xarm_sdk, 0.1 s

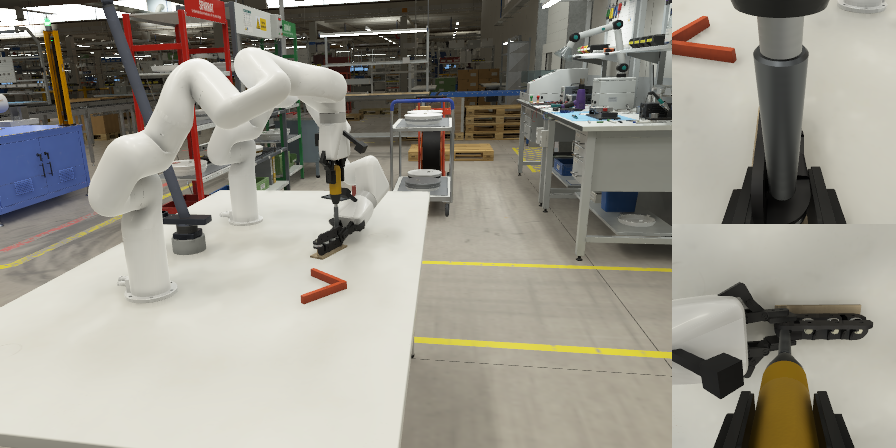R 454 68 225, 0 0 -100, -39 -92 0, 35. L 457 78 42, -36 -85 -38, -92 39 0, 28. Camera 764 -1432 507, -20 94 -27, 98 19 -4
right.set_servo_cartesian([453.6, 67.7, 225.3, -179.8, -0.2, -22.7])
right.set_gripper_position(333)
left.set_servo_cartesian([456.8, 78.2, 41.8, -179.4, -67.5, -113.8])
left.set_gripper_position(264)

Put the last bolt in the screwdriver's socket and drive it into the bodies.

right.set_servo_cartesian([453.9, 67.4, 218.2, -179.3, -0.3, -22.8])
right.set_gripper_position(4)
left.set_servo_cartesian([457.3, 79.0, 36.0, -179.2, -67.0, -114.0])
left.set_gripper_position(11)
